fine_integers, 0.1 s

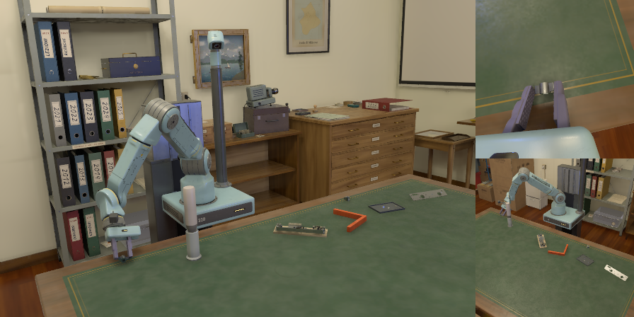R 422 -449 29, 69 -15 -71, -4 -98 17, 33. Base. Camera 1633 -710 608, -84 49 -24, 51 86 -4
42170,-44930,2927,27546,390,11004,3262,0,0,0

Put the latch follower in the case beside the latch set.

42430,-45067,3129,28714,96,7478,2806,-3,18,0
